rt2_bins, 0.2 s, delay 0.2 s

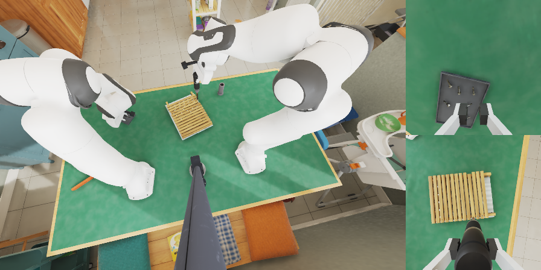R 482 -95 285, -7 40 -91, 98 17 0, 36. L 450 424 61, -1 -1 -100, -93 36 0, 16. Camera -105 -11 887, 35 -7 -93, -21 -98 0

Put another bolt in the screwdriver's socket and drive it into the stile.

0 128 128 128 128 128 128 255 128 128 124 128 128 127 204
